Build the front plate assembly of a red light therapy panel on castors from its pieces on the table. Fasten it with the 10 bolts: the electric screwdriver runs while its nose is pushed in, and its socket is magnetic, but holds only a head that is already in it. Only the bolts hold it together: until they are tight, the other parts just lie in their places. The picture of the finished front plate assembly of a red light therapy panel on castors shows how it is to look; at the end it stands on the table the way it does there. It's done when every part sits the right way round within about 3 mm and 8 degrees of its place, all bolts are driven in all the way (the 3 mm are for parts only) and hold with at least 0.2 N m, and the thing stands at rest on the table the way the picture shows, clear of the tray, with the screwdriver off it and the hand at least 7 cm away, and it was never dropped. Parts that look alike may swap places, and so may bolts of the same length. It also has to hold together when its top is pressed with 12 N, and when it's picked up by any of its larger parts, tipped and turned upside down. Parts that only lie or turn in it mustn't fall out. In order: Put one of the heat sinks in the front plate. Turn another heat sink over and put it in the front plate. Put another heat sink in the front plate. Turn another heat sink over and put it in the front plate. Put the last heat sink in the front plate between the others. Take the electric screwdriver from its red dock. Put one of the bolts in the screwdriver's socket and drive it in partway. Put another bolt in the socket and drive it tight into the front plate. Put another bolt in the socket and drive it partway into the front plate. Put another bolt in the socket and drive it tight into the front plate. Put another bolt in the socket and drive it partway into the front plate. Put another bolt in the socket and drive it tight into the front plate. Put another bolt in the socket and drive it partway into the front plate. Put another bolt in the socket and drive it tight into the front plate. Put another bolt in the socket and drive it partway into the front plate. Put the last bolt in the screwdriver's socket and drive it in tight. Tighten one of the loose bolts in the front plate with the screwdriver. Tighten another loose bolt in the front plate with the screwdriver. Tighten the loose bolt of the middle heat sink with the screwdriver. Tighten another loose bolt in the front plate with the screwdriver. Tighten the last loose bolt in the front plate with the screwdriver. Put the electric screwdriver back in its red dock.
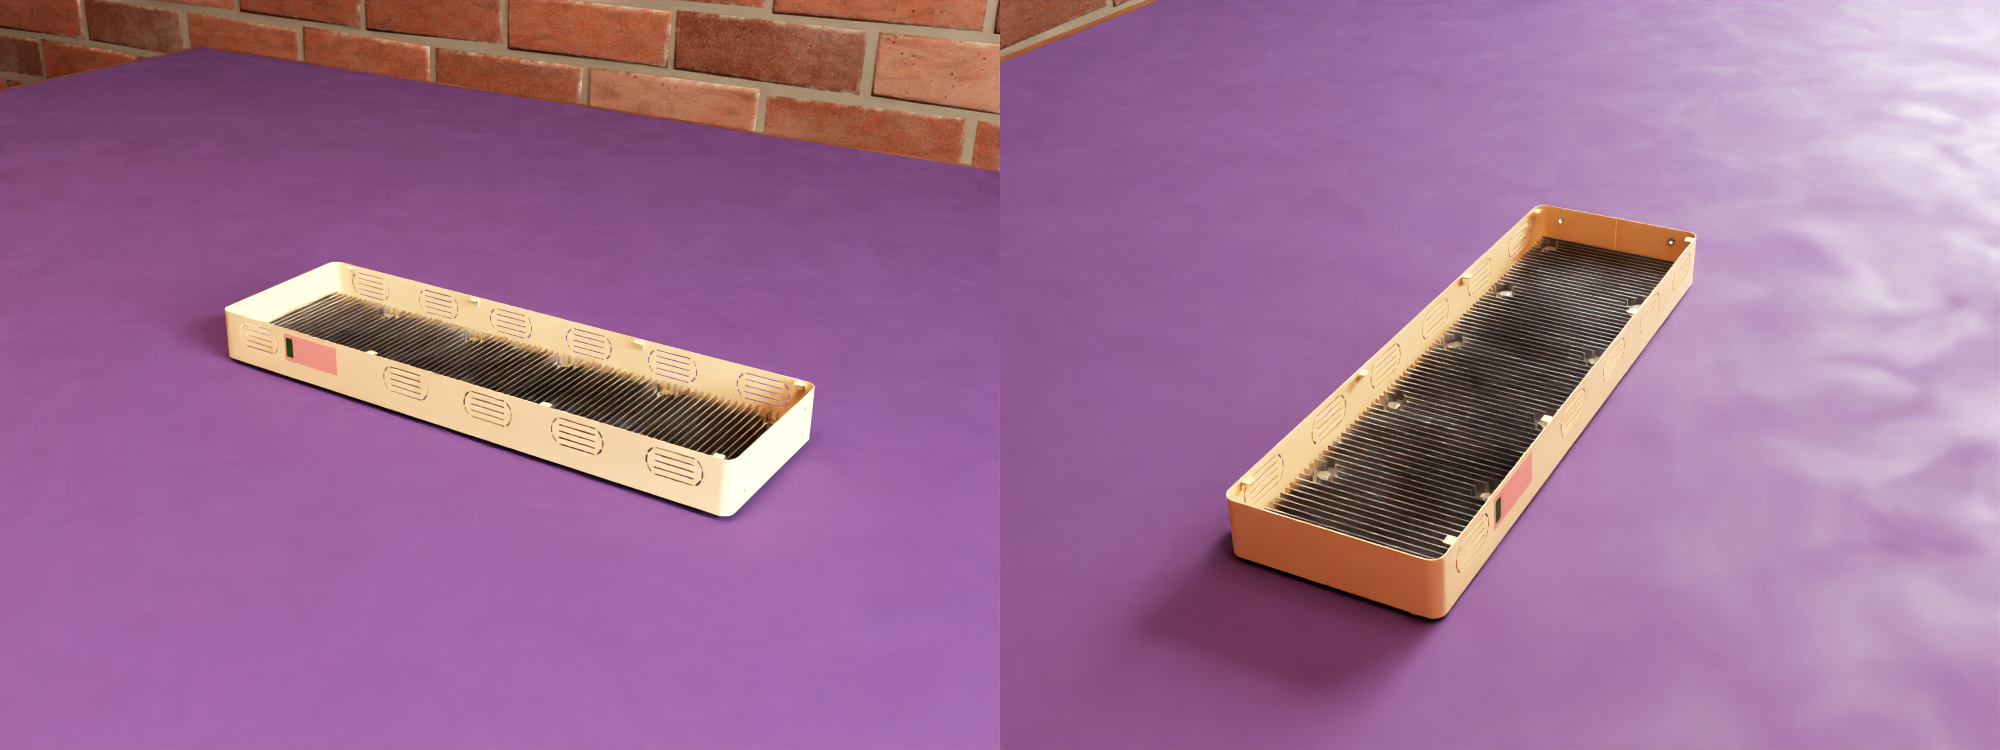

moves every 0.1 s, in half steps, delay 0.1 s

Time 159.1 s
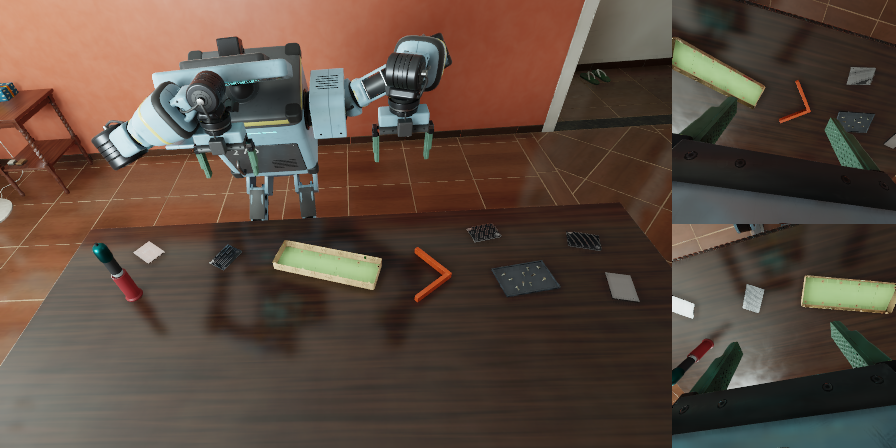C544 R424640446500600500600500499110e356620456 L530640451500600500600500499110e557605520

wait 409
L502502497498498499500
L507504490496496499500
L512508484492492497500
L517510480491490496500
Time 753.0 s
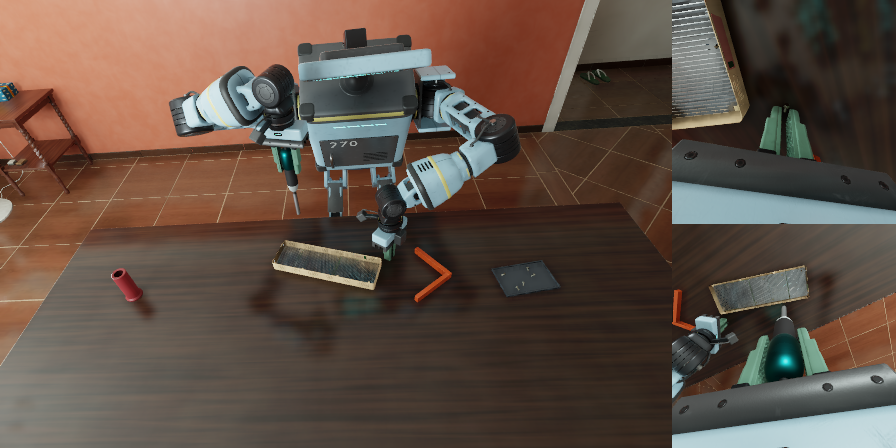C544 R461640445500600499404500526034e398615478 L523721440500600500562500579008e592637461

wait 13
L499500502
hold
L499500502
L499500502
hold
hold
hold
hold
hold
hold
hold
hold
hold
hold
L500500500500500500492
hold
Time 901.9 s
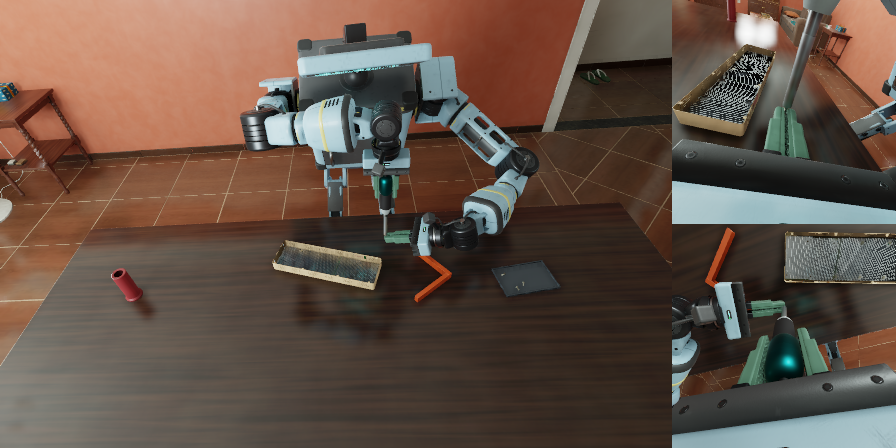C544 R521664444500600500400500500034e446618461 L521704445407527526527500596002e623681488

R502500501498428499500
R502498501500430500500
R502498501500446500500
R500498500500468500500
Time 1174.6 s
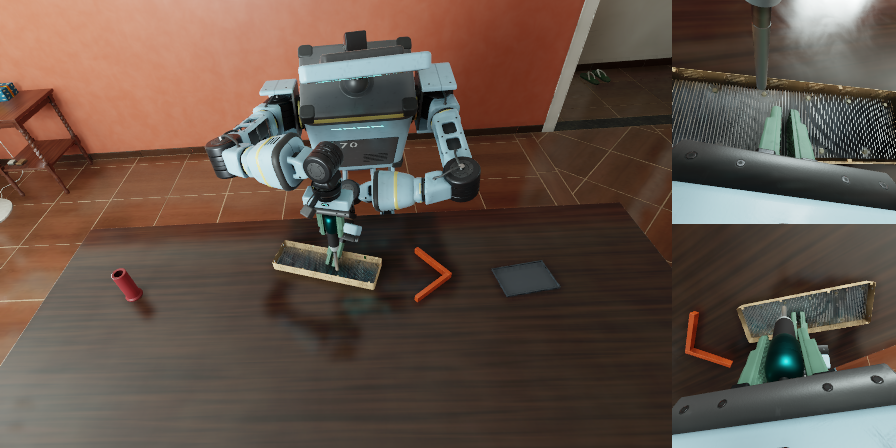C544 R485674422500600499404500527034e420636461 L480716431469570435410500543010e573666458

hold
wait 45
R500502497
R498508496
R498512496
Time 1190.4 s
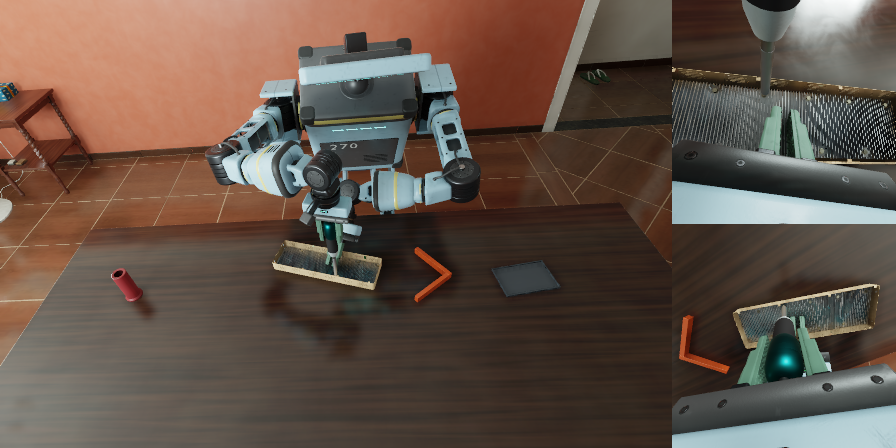C544 R483678422500600499404500527034e418640461 L480716431469570435410500543010e573665458

R458484514
R454480514
R454492516
R466496513
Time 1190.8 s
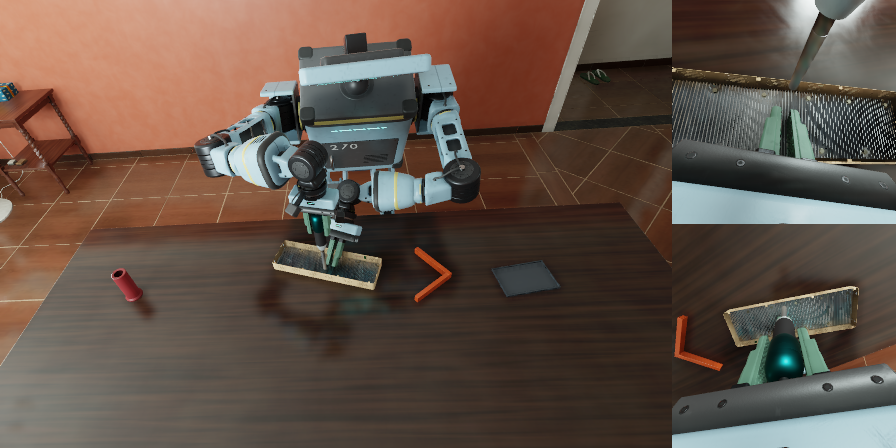C544 R475674425500600498404500527034e410636464 L480716431469570435410500543010e573666458

R480498508
R490498503
hold
hold
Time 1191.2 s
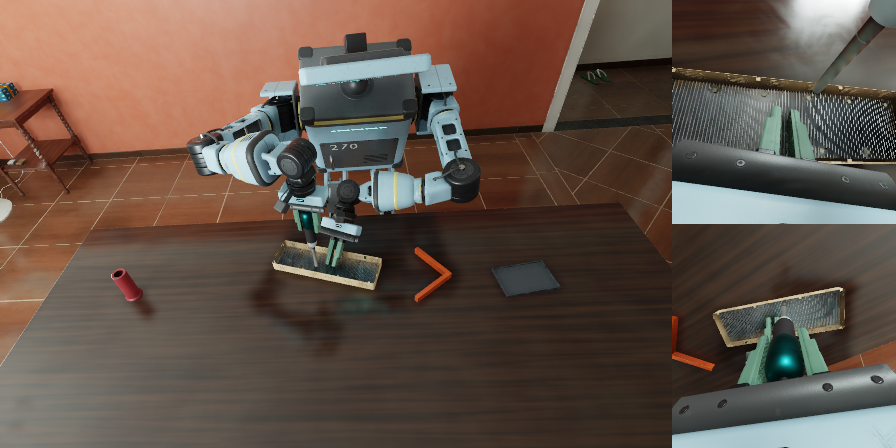C544 R470674427500600499404500527034e405637466 L480716431469570435410500543010e573666458

hold
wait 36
R498504499
R500512497
R500514497
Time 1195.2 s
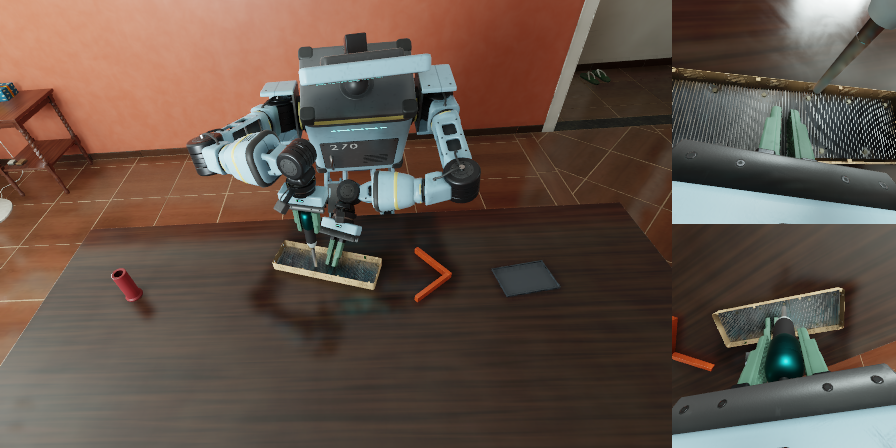C544 R470675427500600499404500527034e405637466 L480716431469570435410500543010e573666458

R500512497
R498510499
R500510500
R500510500
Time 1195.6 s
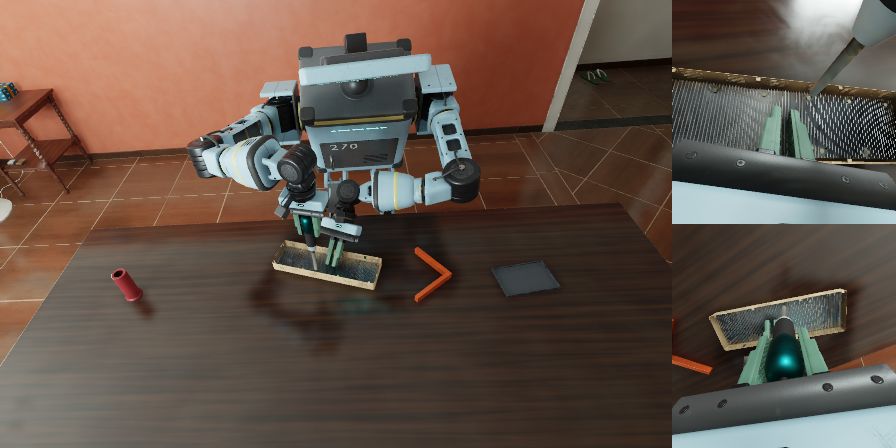C544 R469677426500600499404500527034e405639466 L480716431469570435410500543010e573666458

R498510499
R500510497
R500508497
R501506498
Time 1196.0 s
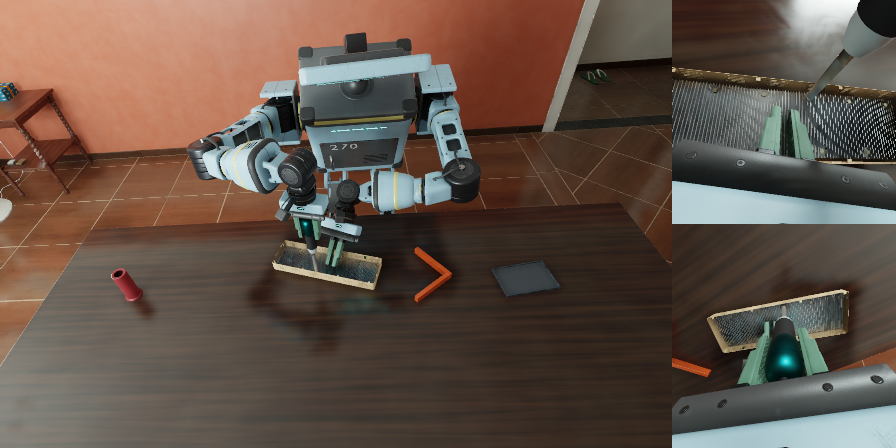C544 R469680426500600499404500527034e404640466 L480716431469570435410500543010e573666458

R500504500
R500504500
hold
R501502498
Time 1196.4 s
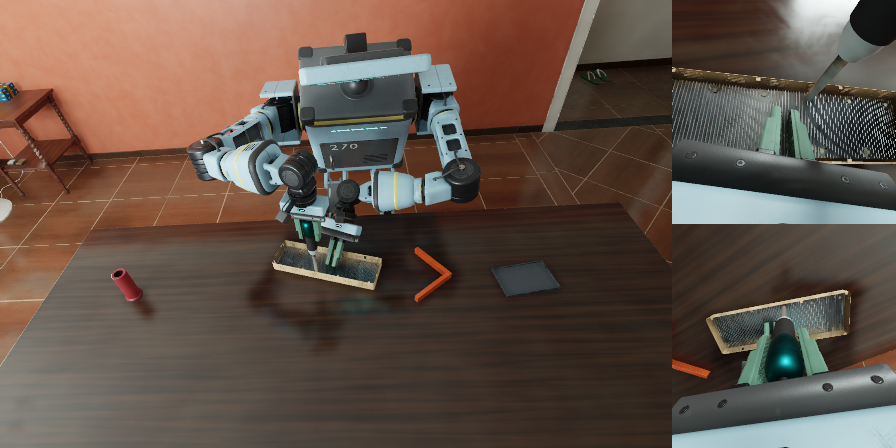C544 R469681426500600499404500527034e404641466 L480716431469570435410500543010e573666458

hold
hold
hold
hold
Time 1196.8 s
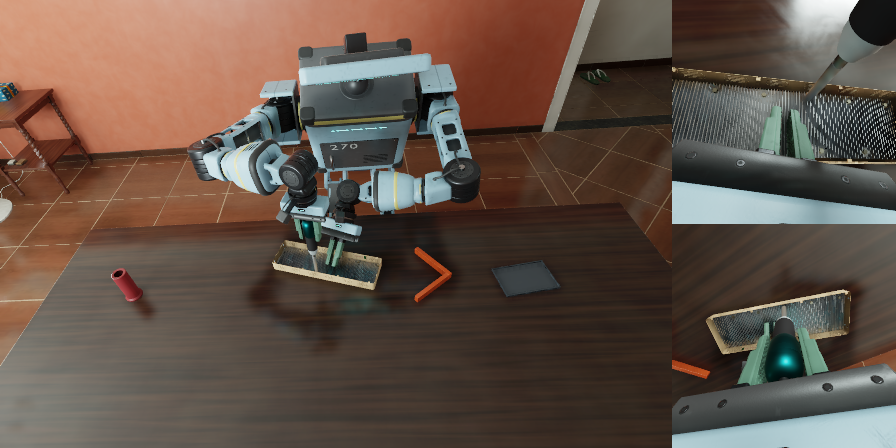C544 R470681426500600499404500527034e405641466 L480716431469570435410500543010e573666458

hold
hold
hold
hold
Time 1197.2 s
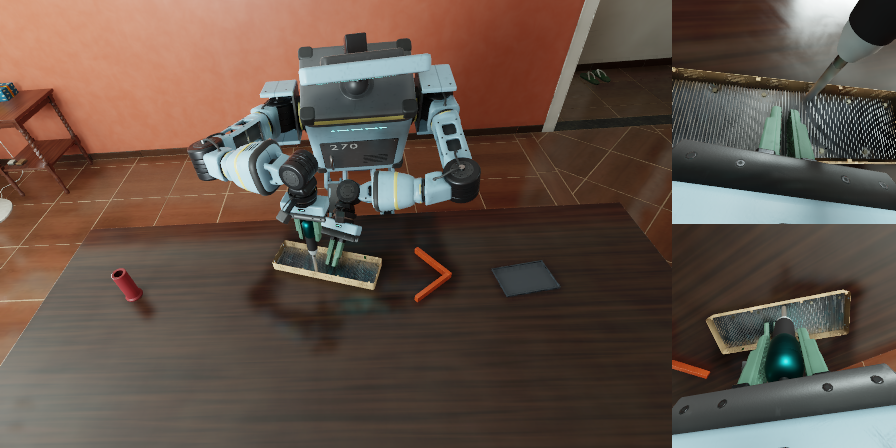C544 R470681426500600499404500527034e405641466 L480716431469570435410500543010e573666458

R500504497
R500508497
hold
R500508500
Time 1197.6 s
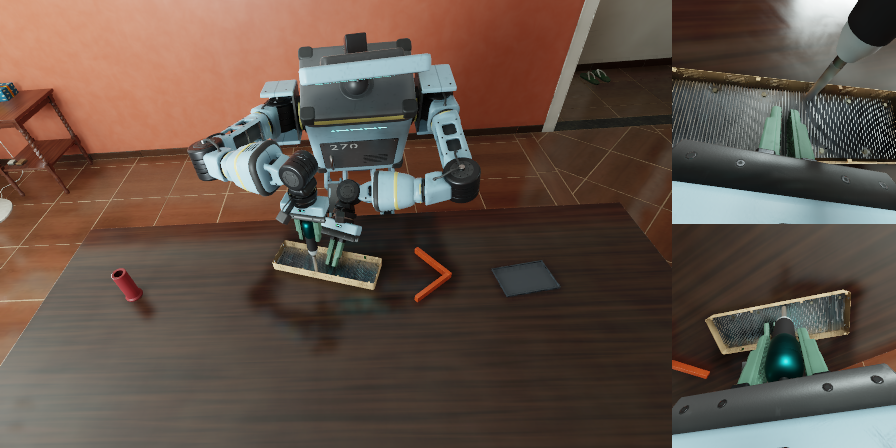C544 R470681426500600499404500527034e405641466 L480716431469570435410500543010e573666458

R500510500
hold
R500508497
R500508497
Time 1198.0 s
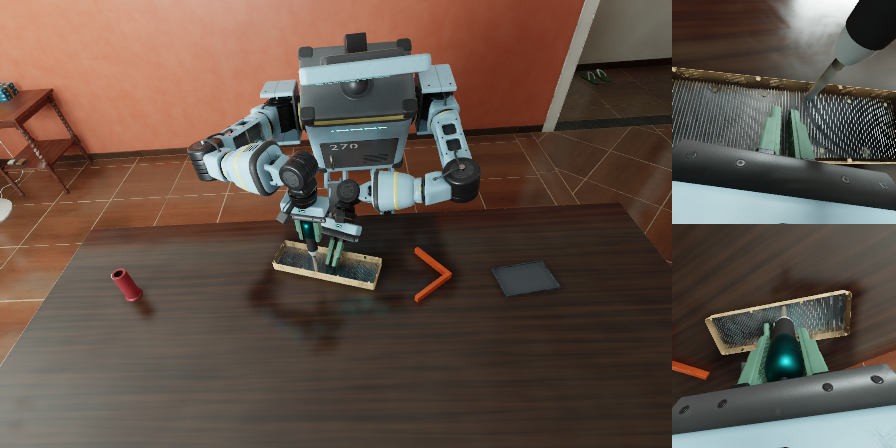C544 R470682426500600499404500527034e404641466 L480716431469570435410500543010e573666458

R500510497
hold
R500510497
hold
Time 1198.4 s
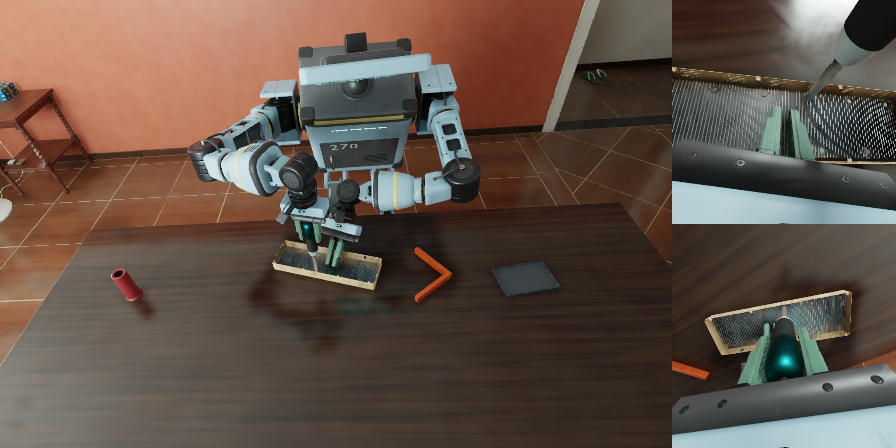C544 R470682426500600499404500527034e405641466 L480716431469570435410500543010e573666458

R500510500
R500510500
R500510497
R500512497
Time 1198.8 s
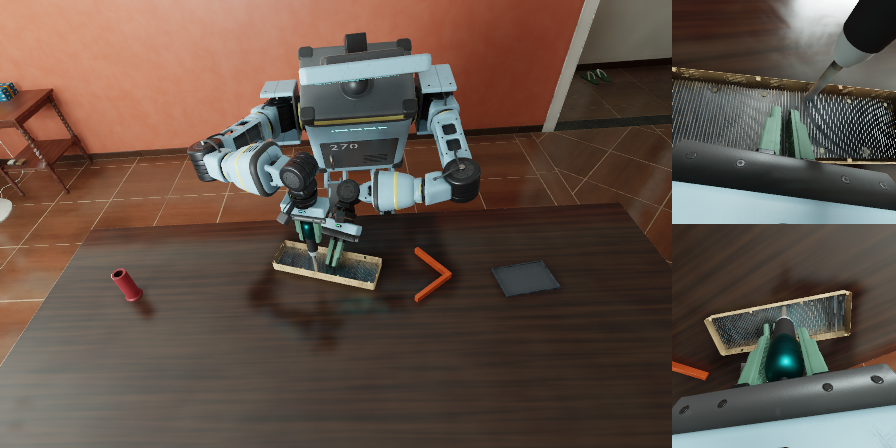C544 R470682426500600498404500527034e404641466 L480716431469570435410500543010e573666458

hold
hold
hold
hold
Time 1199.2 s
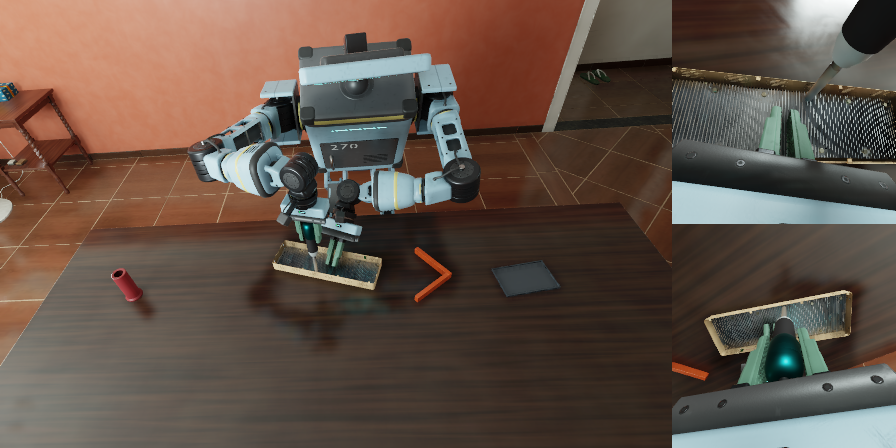C544 R470683426500600499404500527034e404642466 L480716431469570435410500543010e573666458

R500512497
hold
hold
hold
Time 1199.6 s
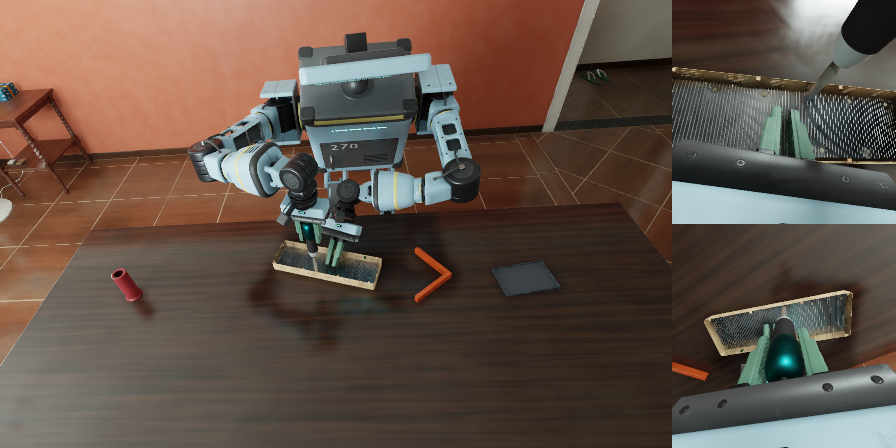C544 R470683426500600499404500527034e404642466 L480716431469570435410500543010e573666458

hold
hold
hold
hold
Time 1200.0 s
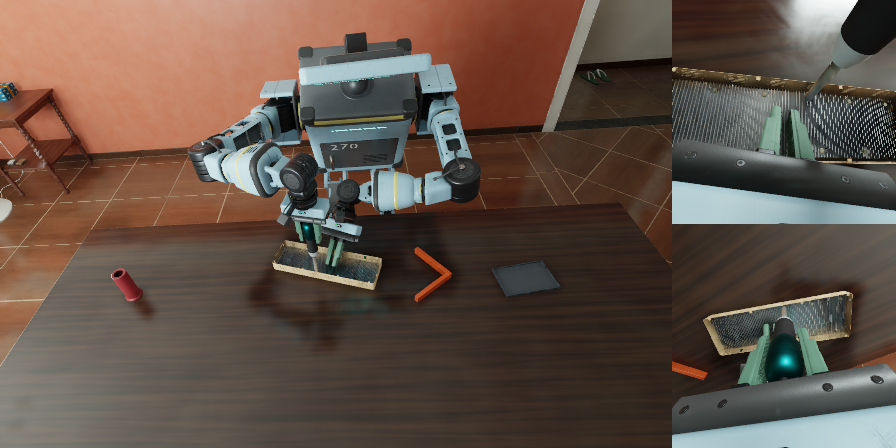C544 R470683426500600499403500526034e405642466 L480716431469570435410500543010e573666458

Re506562492
hold
hold
hold
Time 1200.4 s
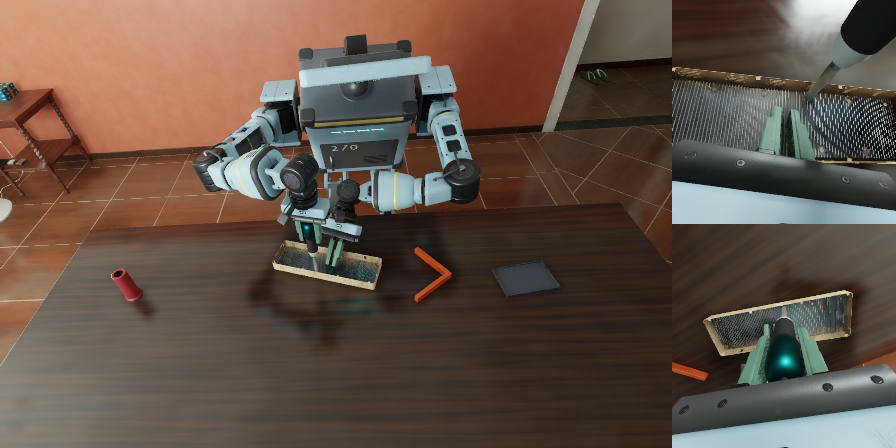C544 R470683426499600499404500526034e406649465 L480716431469570435410500543010e573667458

hold
hold
R498506499
R500502500e496492502
R501498498e495482504
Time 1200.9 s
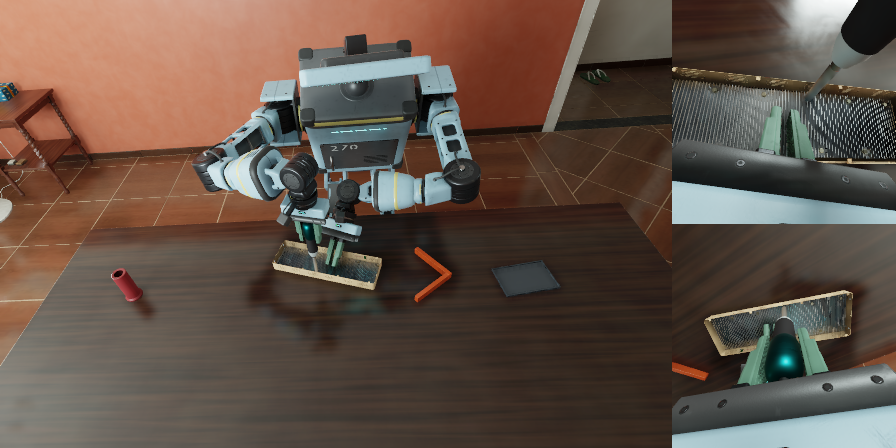C544 R470683426500600499404500526034e406649465 L480716431469570435410500543010e573667458

R501496498
R500494497e498482503
R501490498
hold
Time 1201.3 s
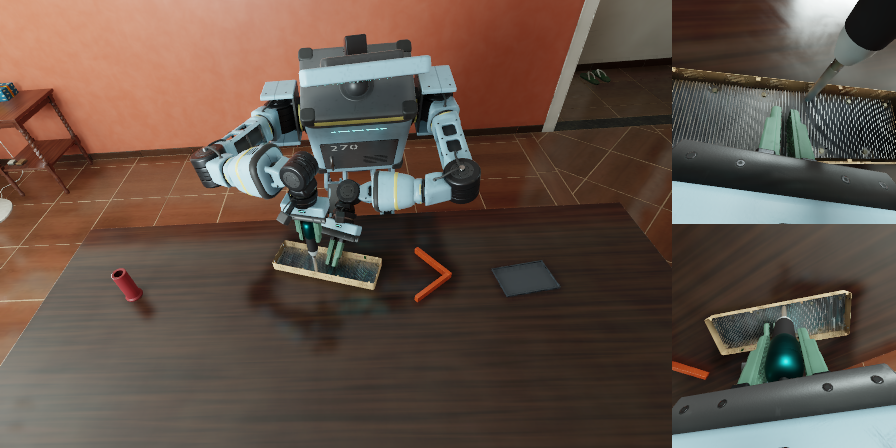C544 R470682426499600499404500526034e405645465 L480716431469570435410500543010e573666458

R500494500
hold
hold
hold
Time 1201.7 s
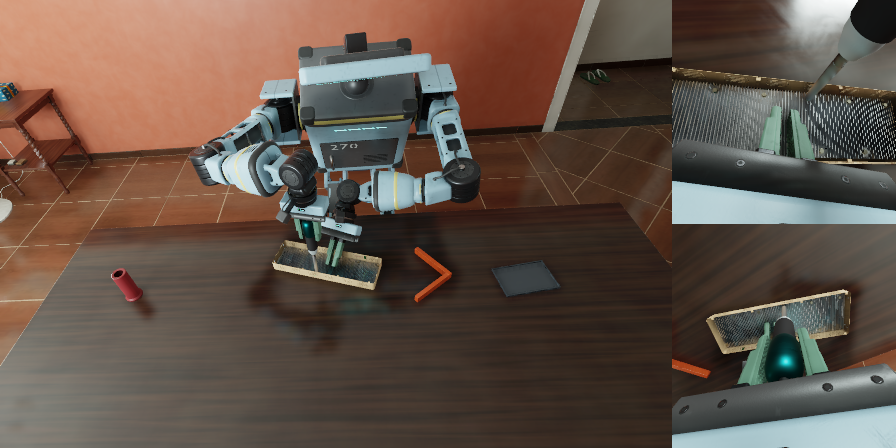C544 R470681426500600499404500527034e405644465 L480716431469570435410500543010e573666458

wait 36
R501498498
R501492498
R497484500e497478505
R488478504e489468509 Le500504500
R478476507
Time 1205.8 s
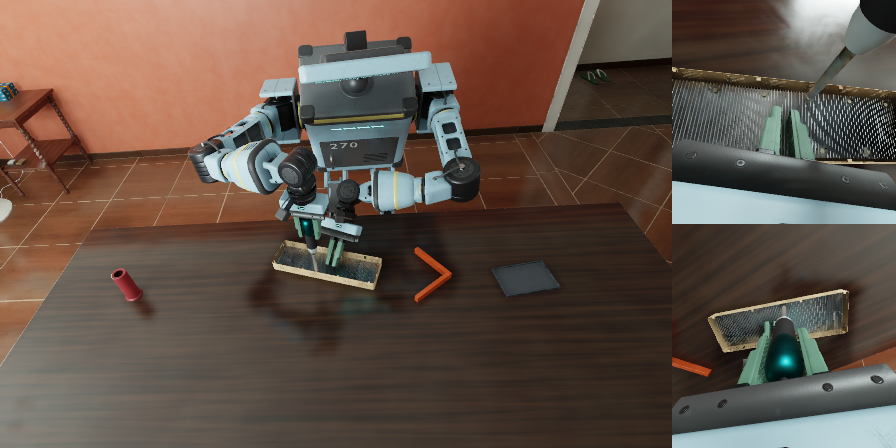C544 R469678426500600498404500527034e405642466 L480716431469570435410500543010e573665458

R466480513
R456476513e463476525
R452490515e458476532 Le499504502
R455496515
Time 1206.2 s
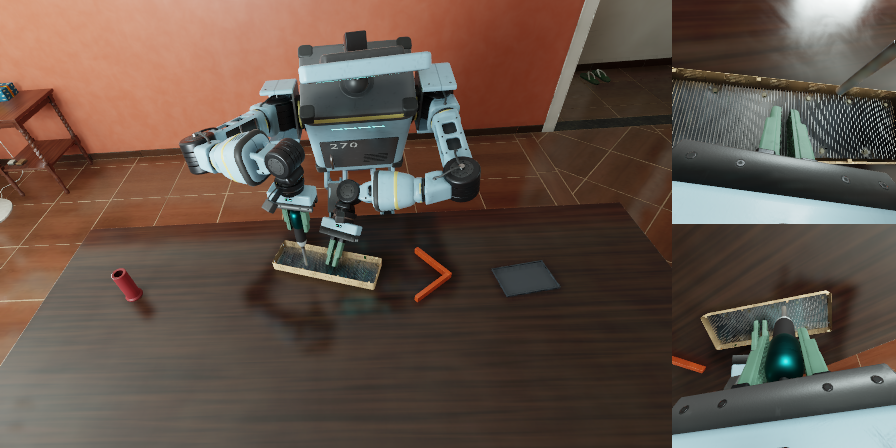C544 R461674429500600498404501527034e399638470 L480716431469570435410500543010e573665458

R466500513
R479490505
hold
hold
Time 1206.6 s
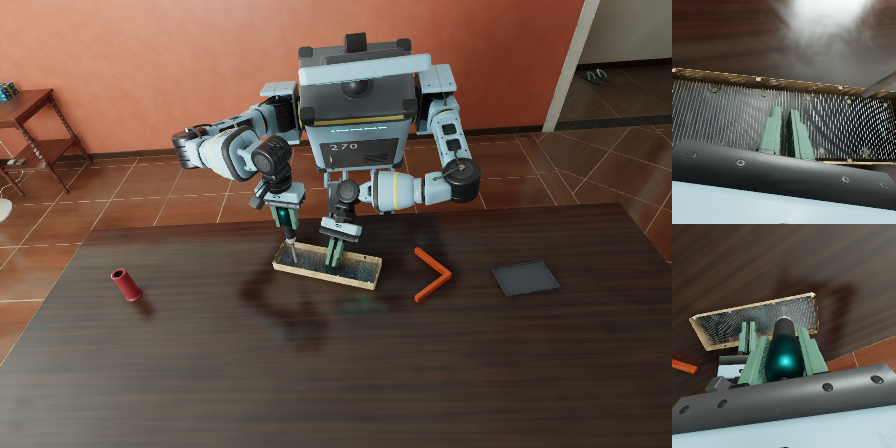C544 R455674431500600499404500527034e393636474 L480716431469570435410500543010e573666458

hold
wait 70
R500502500
R498506499
R500512497
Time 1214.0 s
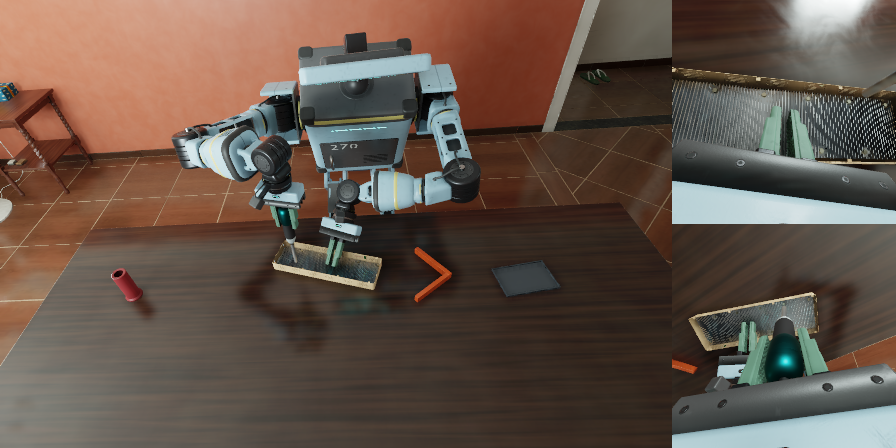C544 R455674432500600499404500527034e393637474 L480716431469570435410500543010e573666458

R500514497
R501512498
R501512498
R502512497
